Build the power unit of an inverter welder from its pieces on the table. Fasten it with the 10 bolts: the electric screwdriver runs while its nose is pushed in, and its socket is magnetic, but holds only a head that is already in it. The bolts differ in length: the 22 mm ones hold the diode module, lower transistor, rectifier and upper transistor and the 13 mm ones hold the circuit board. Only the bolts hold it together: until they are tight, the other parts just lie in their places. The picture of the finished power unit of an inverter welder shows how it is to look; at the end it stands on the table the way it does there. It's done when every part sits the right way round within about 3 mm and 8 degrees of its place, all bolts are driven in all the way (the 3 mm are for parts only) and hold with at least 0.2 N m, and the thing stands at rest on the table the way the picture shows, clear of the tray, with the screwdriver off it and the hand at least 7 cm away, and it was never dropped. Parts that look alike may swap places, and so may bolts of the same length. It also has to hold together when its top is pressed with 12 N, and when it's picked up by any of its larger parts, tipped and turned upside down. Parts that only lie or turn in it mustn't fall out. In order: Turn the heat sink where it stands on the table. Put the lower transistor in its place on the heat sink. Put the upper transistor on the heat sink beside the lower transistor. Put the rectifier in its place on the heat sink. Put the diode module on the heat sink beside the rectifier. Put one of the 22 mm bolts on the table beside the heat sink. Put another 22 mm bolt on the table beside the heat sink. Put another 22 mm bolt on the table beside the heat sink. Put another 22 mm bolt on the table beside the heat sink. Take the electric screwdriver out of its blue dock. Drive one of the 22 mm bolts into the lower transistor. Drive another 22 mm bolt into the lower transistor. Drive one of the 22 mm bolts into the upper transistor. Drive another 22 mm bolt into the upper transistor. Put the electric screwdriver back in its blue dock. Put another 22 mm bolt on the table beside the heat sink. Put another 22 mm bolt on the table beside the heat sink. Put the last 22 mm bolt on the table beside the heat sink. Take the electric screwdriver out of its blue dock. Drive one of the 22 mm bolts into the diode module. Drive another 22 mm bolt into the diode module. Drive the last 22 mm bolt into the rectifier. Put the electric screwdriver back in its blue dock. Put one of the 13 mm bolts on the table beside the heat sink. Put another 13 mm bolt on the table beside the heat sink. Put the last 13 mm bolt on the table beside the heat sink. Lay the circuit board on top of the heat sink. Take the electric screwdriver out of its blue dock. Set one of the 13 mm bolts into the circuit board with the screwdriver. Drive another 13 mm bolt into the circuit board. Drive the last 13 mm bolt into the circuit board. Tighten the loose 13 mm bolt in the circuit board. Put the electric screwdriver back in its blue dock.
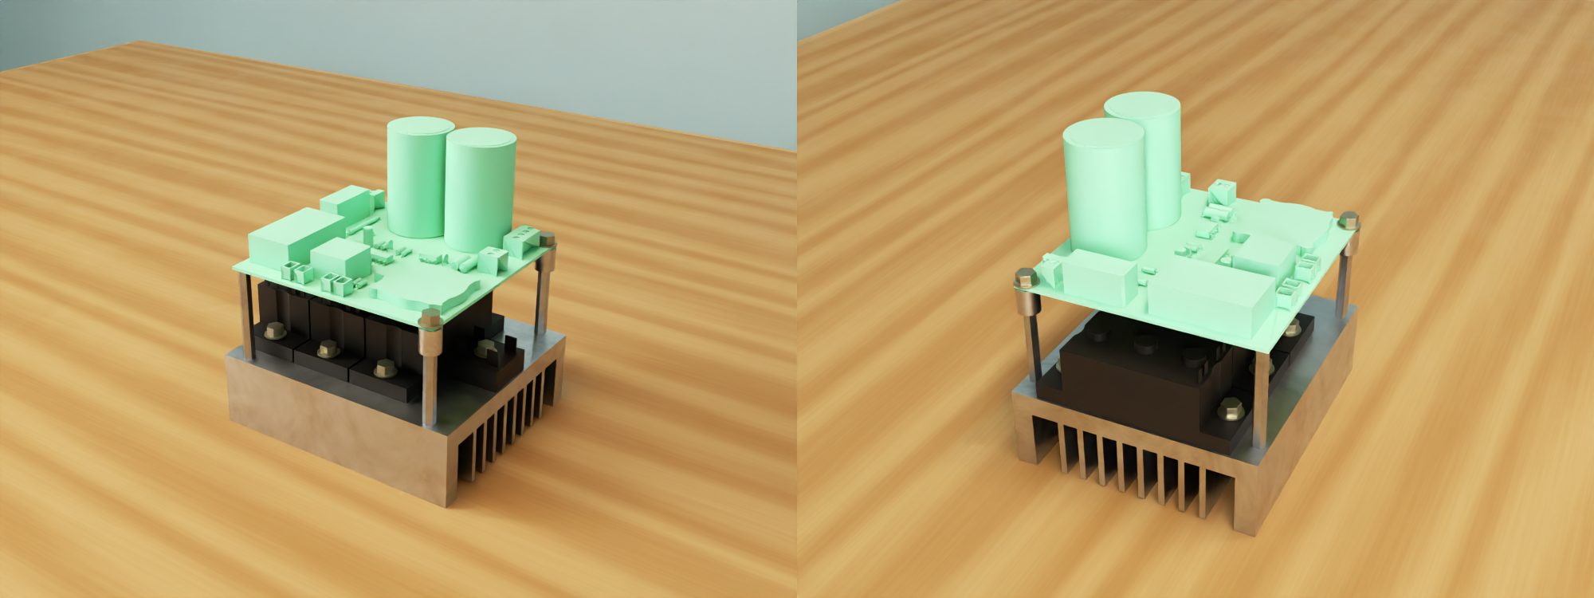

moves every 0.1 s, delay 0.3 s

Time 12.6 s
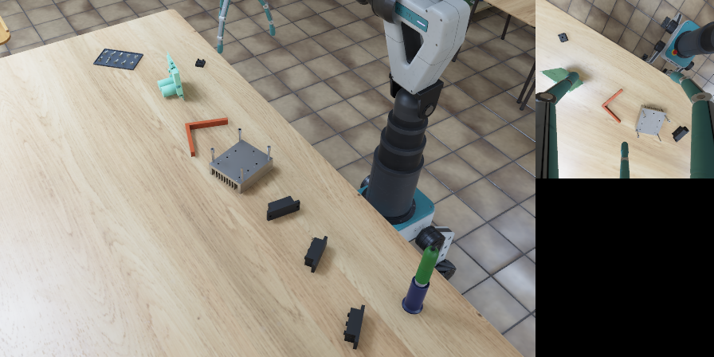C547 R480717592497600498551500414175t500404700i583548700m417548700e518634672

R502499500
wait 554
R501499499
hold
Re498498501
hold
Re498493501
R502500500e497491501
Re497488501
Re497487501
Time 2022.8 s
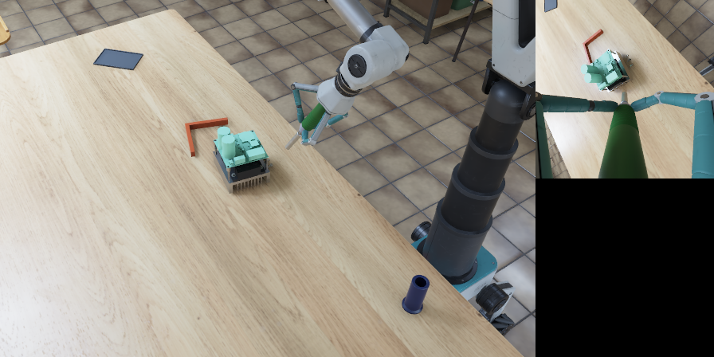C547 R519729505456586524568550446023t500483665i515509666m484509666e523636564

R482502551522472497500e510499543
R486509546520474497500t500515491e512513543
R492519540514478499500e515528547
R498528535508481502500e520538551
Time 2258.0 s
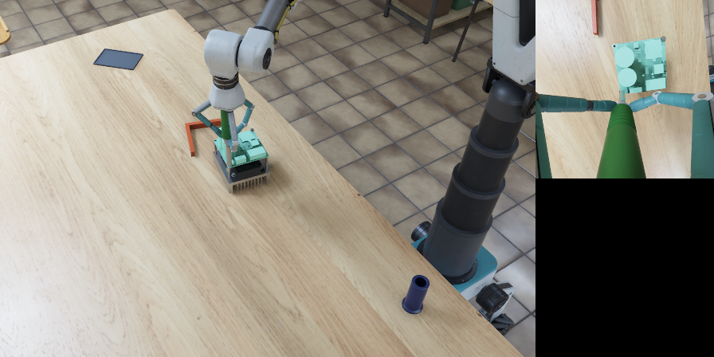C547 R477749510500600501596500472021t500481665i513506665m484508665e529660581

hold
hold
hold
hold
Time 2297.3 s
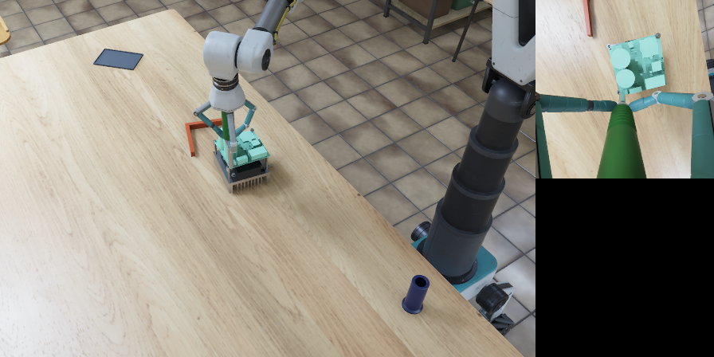C547 R478750510501600501594499465021t500481665i513506665m483507666e529660581

hold
hold
hold
hold
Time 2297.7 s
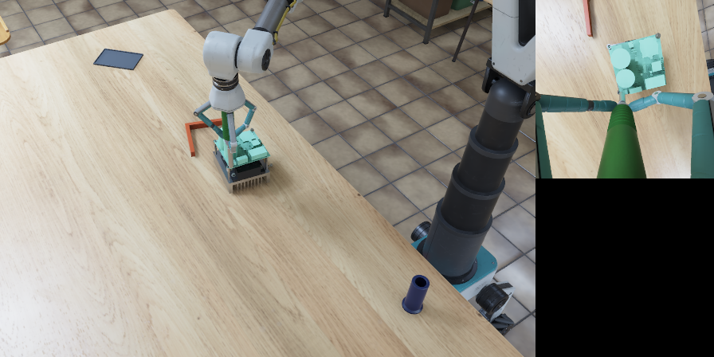C547 R478750510501600501594499465021t500481665i513506665m483507666e529660581

hold
hold
hold
hold
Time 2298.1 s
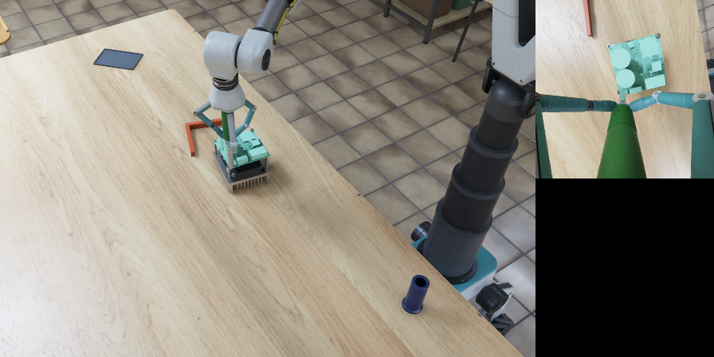C547 R478750510501600501594499465021t500481665i513506665m483507666e529660581

hold
hold
hold
hold
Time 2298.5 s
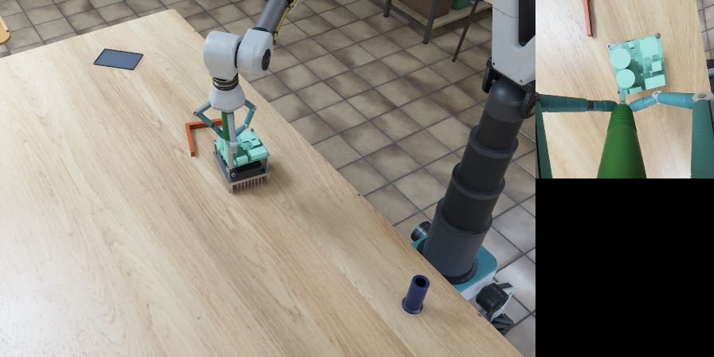C547 R478750510501600501594499465021t500481665i513506665m483507666e529660581

hold
hold
hold
hold
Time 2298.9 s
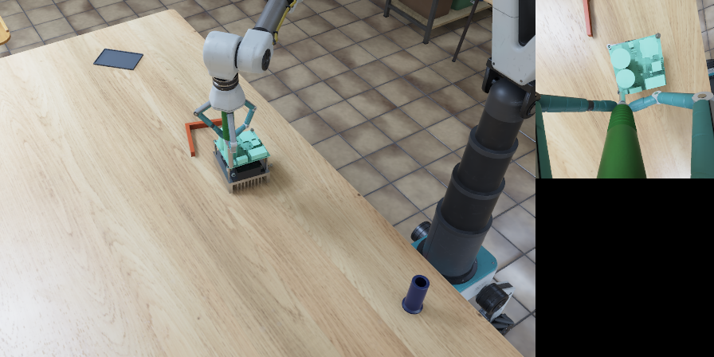C547 R478750510501600501594499465021t500481665i513506665m483507666e529660581

hold
hold
hold
hold
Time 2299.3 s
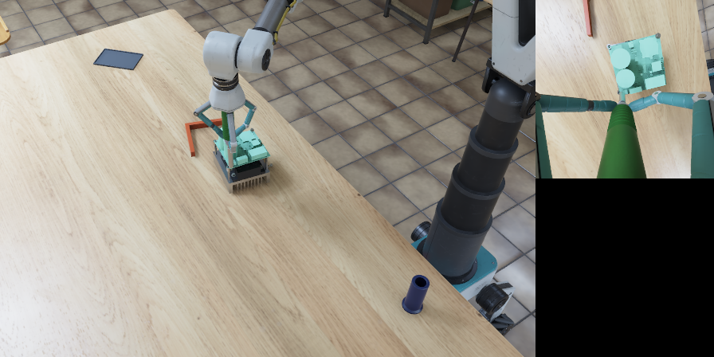C547 R478750510501600501594499465021t500481665i513506665m483507666e529660581

hold
hold
hold
hold
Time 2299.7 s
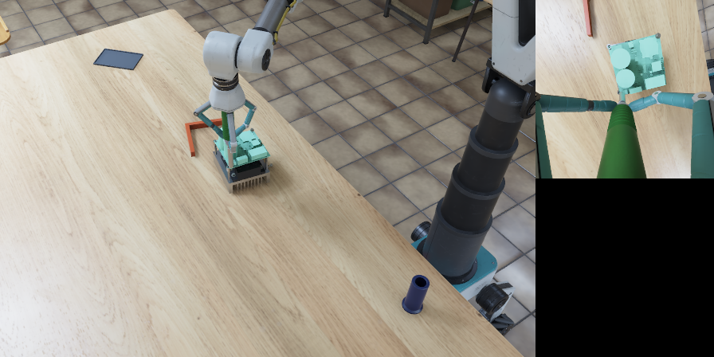C547 R478750510501600501594499465021t500481665i513506665m483507666e529660581

hold
hold
hold
hold
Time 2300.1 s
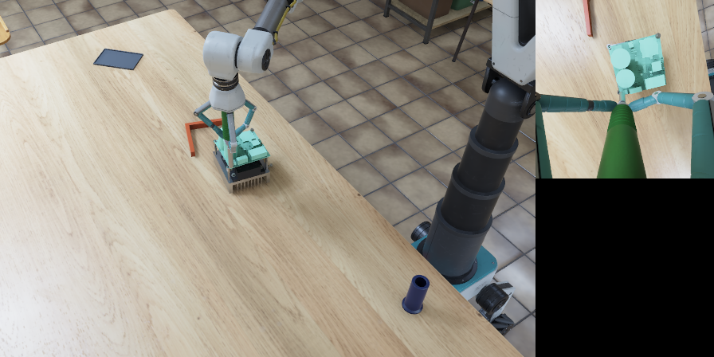C547 R478750510501600501594499465021t500481665i513506665m483507666e529660581

hold
hold
hold
hold
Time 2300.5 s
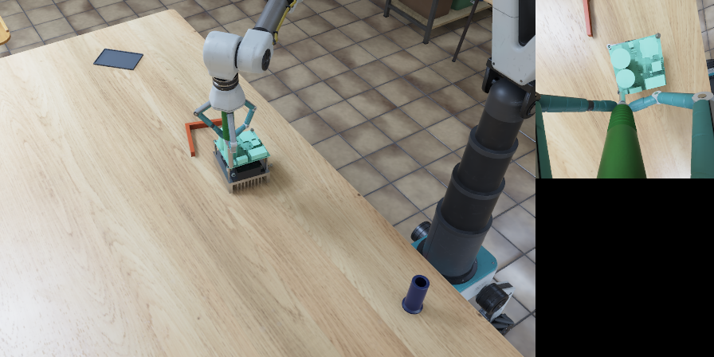C547 R478750510501600501594499465021t500481665i513506665m483507666e529660581

hold
hold
hold
hold
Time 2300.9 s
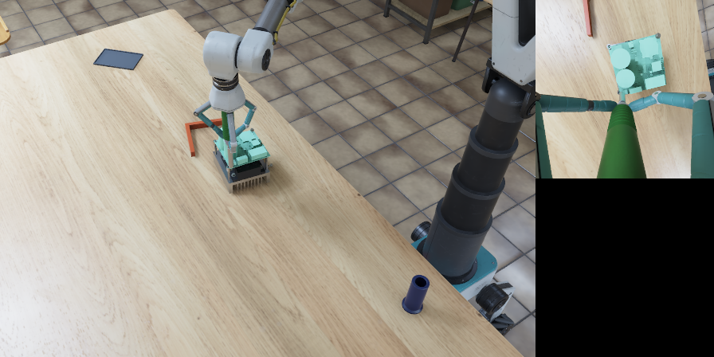C547 R478750510501600501594499465021t500481665i513506665m483507666e529660581

hold
hold
hold
hold
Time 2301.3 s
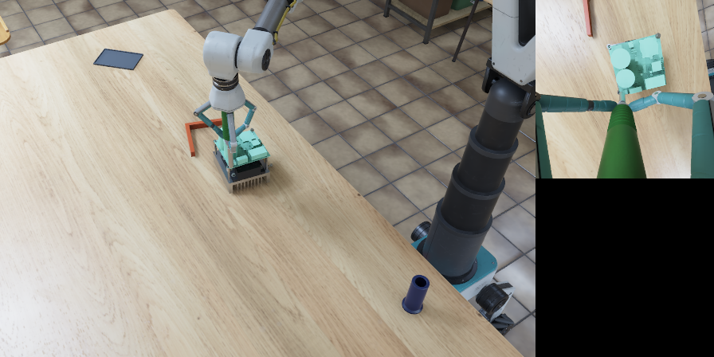C547 R478750510501600501594499465021t500481665i513506665m483507666e529660581

hold
hold
hold
hold
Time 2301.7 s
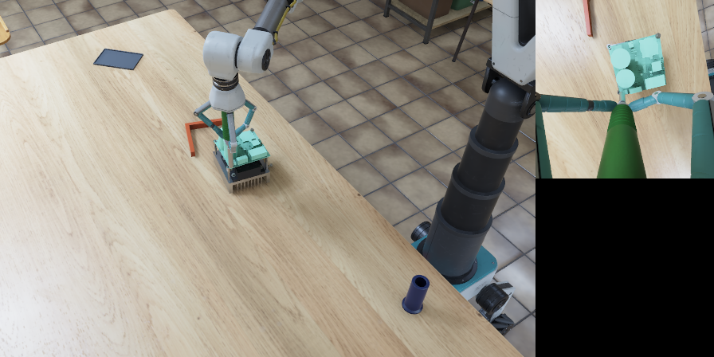C547 R478750510501600501594499465021t500481665i513506665m483507666e529660581

hold
hold
hold
hold
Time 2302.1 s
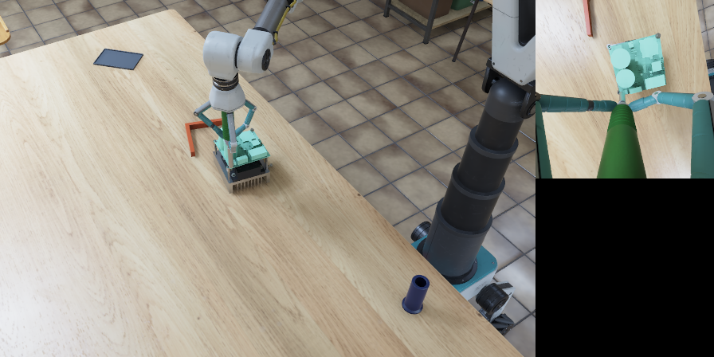C547 R478750510501600501594499465021t500481665i513506665m483507666e529660581

hold
hold
hold
hold
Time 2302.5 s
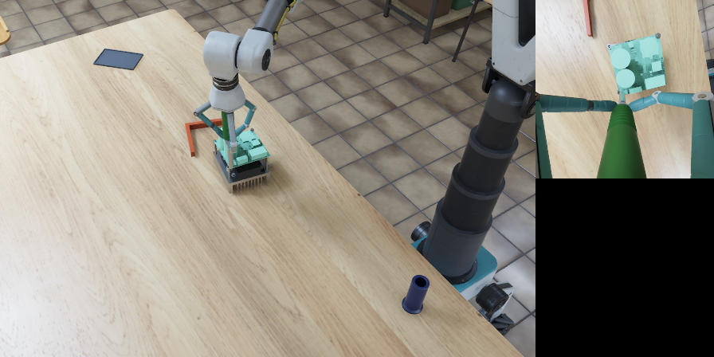C547 R478750510501600501594499465021t500481665i513506665m483507666e529660581

hold
hold
Ri486491488
hold
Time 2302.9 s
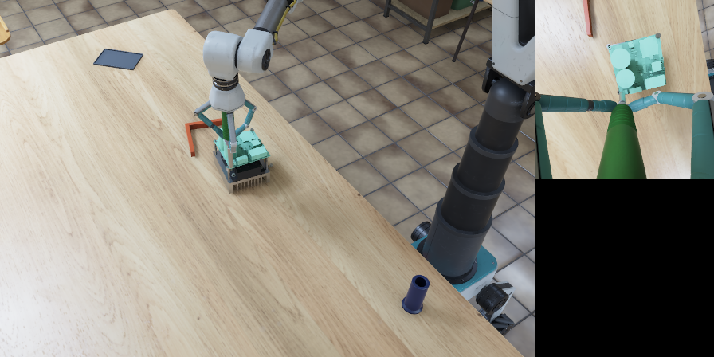C547 R478750510501600501594499465021t500481665i513506665m483507666e529660581

hold
hold
hold
hold
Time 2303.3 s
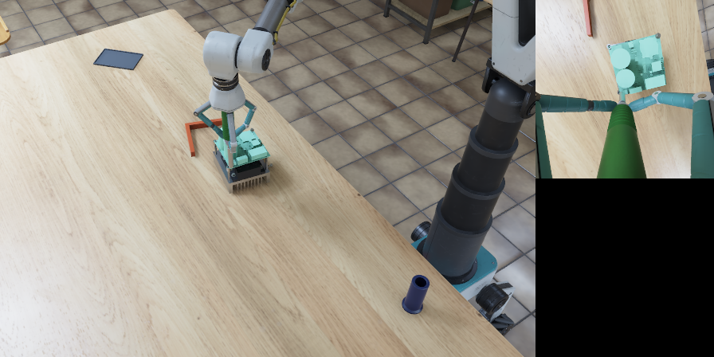C547 R478750510501600501594499465021t500481665i513506665m483507666e529660581

hold
hold
hold
hold
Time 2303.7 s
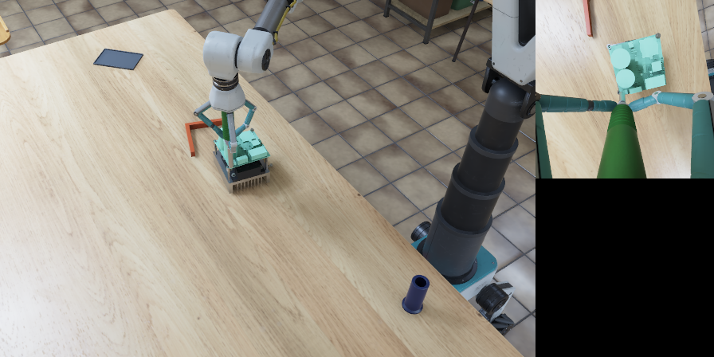C547 R478750510501600501594499465021t500481665i513506665m483507666e529660581

hold
hold
hold
hold
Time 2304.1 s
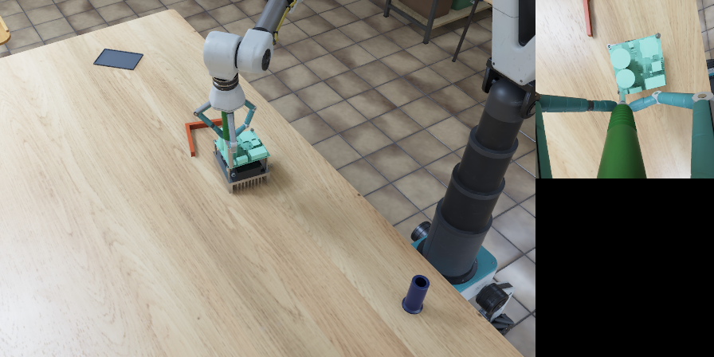C547 R478750510501600501594499465021t500481665i513506665m483507666e529660581

hold
hold
hold
hold
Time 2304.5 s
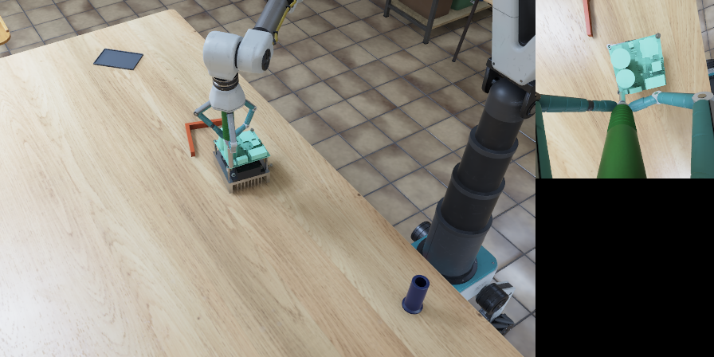C547 R478750510501600501594499465021t500481665i513506665m483507666e529660581

hold
hold
hold
hold
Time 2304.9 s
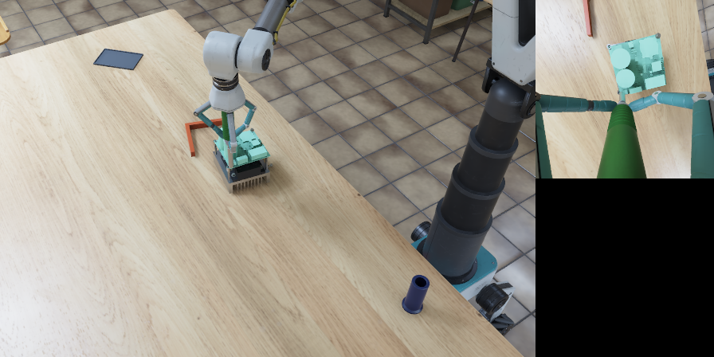C547 R478750510501600501594499465021t500481665i513506665m483507666e529660581

hold
hold
hold
hold
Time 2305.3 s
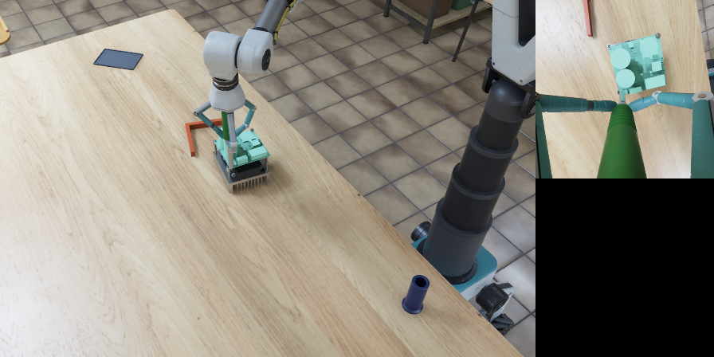C547 R478750510501600501594499465021t500481665i513506665m483507666e529660581

hold
hold
hold
hold
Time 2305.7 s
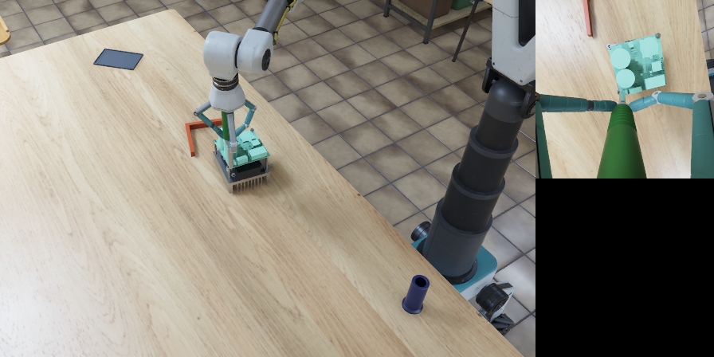C547 R478750510501600501594499465021t500481665i513506665m483507666e529660581

hold
hold
hold
hold
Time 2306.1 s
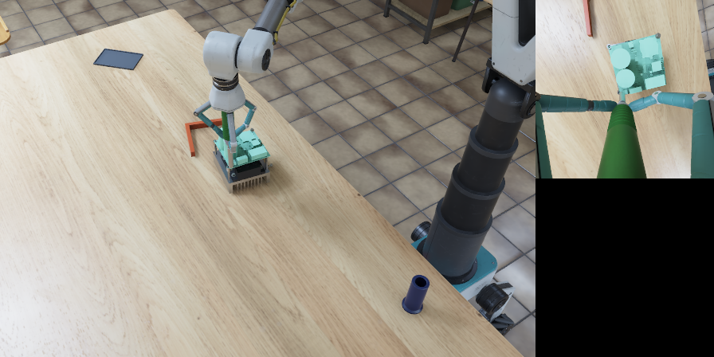C547 R478750510501600501594499465021t500481665i513506665m483507666e529660581

hold
hold
hold
hold
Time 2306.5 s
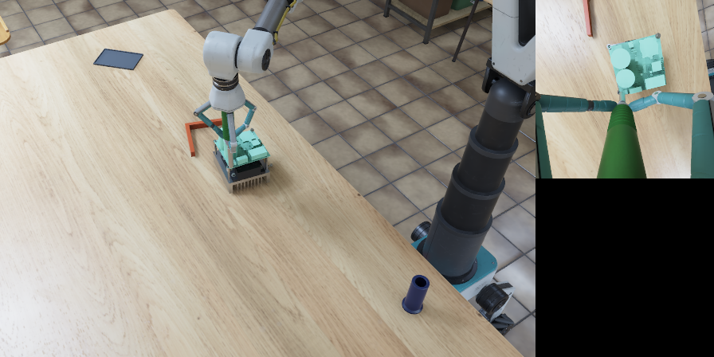C547 R478750510501600501594499465021t500481665i513506665m483507666e529660581

Ri485492488
hold
hold
hold
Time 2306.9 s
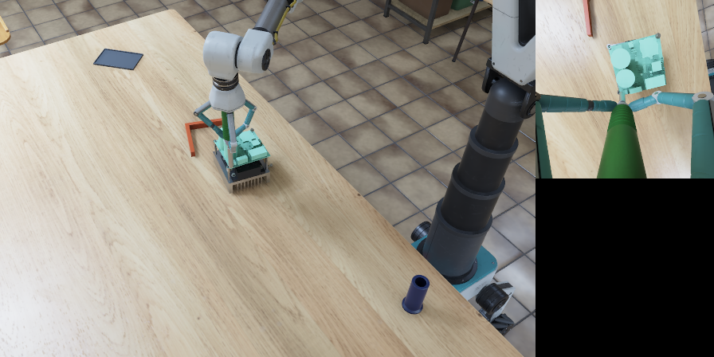C547 R478750510501600501594499465021t500481665i513506665m483507666e529660581

hold
hold
hold
hold
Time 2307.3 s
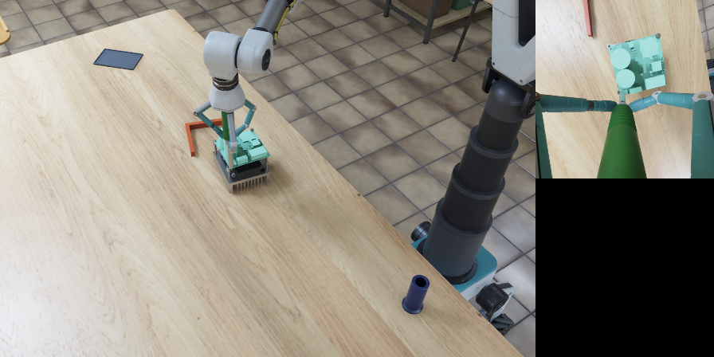C547 R478750510501600501594499465021t500481665i513506665m483507666e529660581

hold
hold
hold
hold
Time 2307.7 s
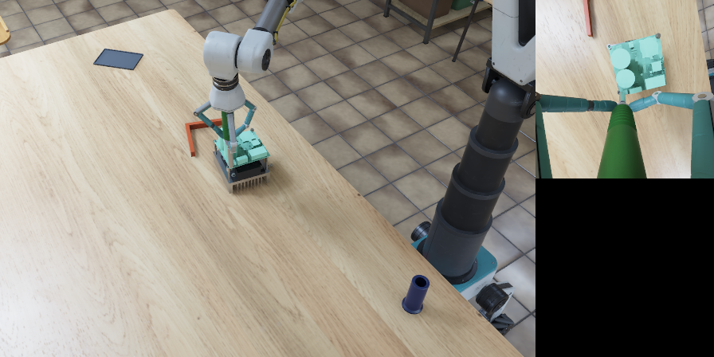C547 R478750510501600501594499465021t500481665i513506665m483507666e529660581

hold
hold
hold
hold
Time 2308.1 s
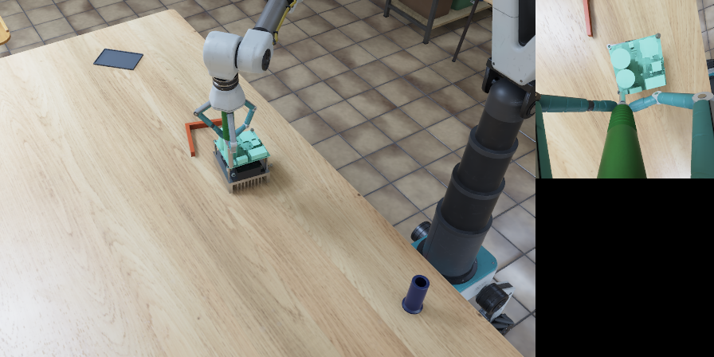C547 R478750510501600501594499465021t500481665i513506665m483507666e529660581

hold
hold
hold
hold
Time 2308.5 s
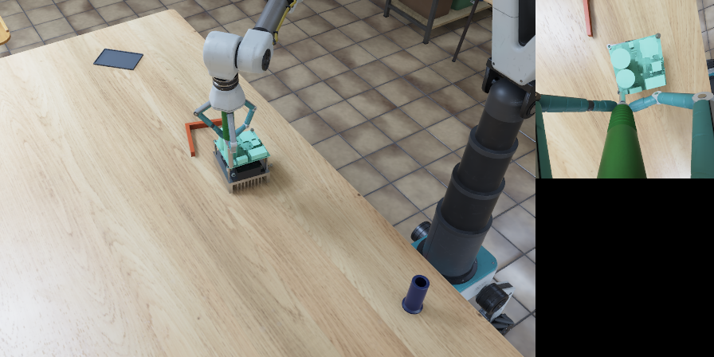C547 R478750510501600501594499465021t500481665i513506665m483507666e529660581

hold
hold
hold
hold
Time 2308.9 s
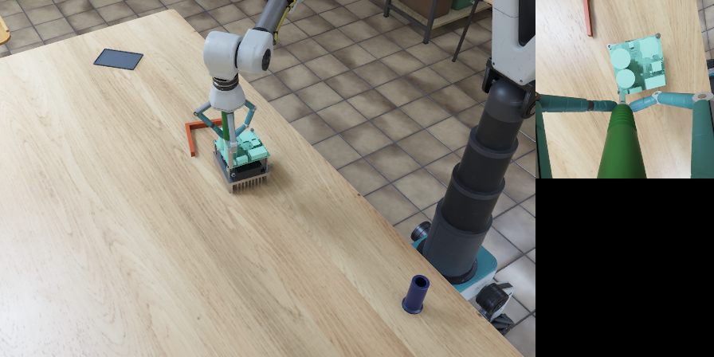C547 R478750510501600501594499465021t500481665i513506665m483507666e529660581

hold
Ri486491488
hold
hold
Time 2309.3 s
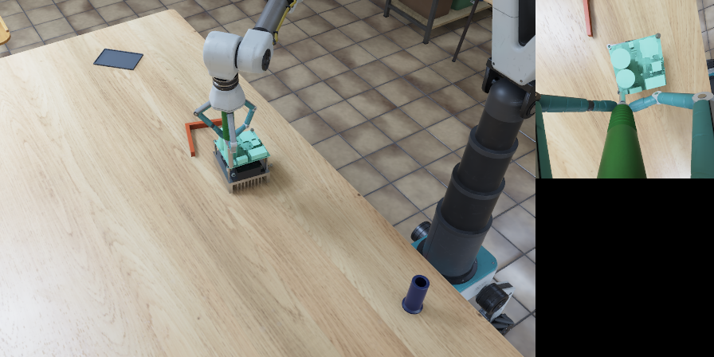C547 R478750510501600501594499465021t500481665i513506665m483507666e529660581

hold
hold
hold
hold
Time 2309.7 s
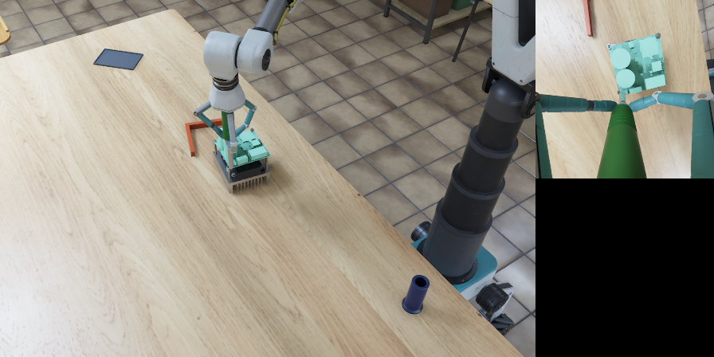C547 R478750510501600501594499465021t500481665i513506665m483507666e529660581

hold
hold
hold
hold
